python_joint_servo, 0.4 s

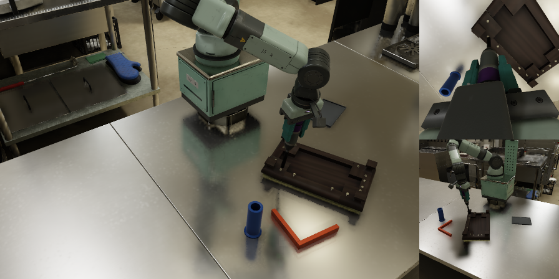R joints 53 61 72 110 -58 70 -127, 419 -66 203, -15 3 -99, 16 99 1, 33. Camera 972 -709 882, -63 42 -65, 56 83 0
arm.servo_j([0.928, 1.062, 1.255, 1.926, -1.020, 1.216, -2.217])
arm.gripper.move(0.033)

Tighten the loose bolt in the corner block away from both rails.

arm.servo_j([0.912, 1.007, 1.208, 1.926, -0.967, 1.172, -1.963])
arm.gripper.move(0.000)
